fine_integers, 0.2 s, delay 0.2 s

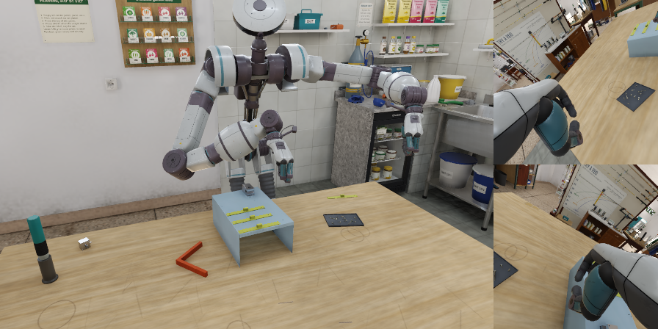R 529 -68 197, 8 -1 -100, 98 -17 8, 2, tips 24 42 134, 27 74 136, 8 54 93. L 615 451 275, 0 0 -100, -87 50 0, 1, tips 24 -43 133, 27 -74 135, 9 -54 92. Base. Camera 1628 -609 752, -88 31 -37, 33 94 -1
52853,-6783,19681,23554,19926,847,175,2398,4212,13376,2690,7411,13560,849,5442,9288,61518,45126,27456,-15730,27177,8,88,2414,-4288,13303,2691,-7383,13528,877,-5448,9236,0,0,0

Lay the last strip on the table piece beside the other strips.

49442,2274,16383,23981,19457,683,155,2389,4256,13377,2690,7409,13553,847,5466,9241,61505,45117,27442,-15729,27176,-20,99,2424,-4325,13313,2615,-7365,13531,877,-5452,9251,-1,3,0
